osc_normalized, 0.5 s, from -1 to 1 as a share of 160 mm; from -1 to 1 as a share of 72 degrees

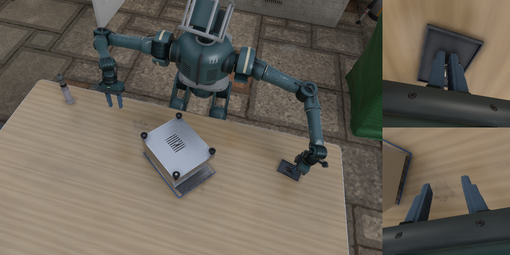R 376 -358 206, 33 18 -93, -5 -98 -21, 46. L 392 578 19, -4 -17 -98, 97 -23 0, 7. Base. Camera 1210 154 1332, -58 -9 -81, -23 97 6

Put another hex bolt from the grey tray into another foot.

[0.000, 0.000, 0.000, 0.000, 0.000, 0.000, 0.17, -0.003, -0.051, 0.202, 0.000, 0.000, 0.000, 0.99, 0.000, 0.000, 0.000]
